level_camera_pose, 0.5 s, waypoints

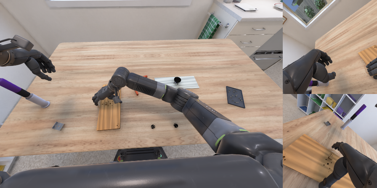R -189 513 254, 1 100 -4, -100 0 -9, 96, tips 15 -23 116, 21 117 116, 4 120 116, -12 122 112, -29 118 91. L -387 300 286, 0 100 -1, 24 0 -97, 32, tips 15 -23 124, 21 -70 125, 4 -70 125, -13 -71 122, -27 -73 109. Base. Head -3 53. Camera 551, 1 85 53, 100 -1 0
R453628313501600496400500491096t500500500i500500500m500500500r500500500l500500500 L403575322500600499524500403032t500500500i500500500m500500500r500500500l500500500 B500500500 E500500

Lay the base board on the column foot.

R453635314500600496400500491096t500494497i501504498m500502500l500501499 L403575322500600499523499403033t500501500m500499500r500499500
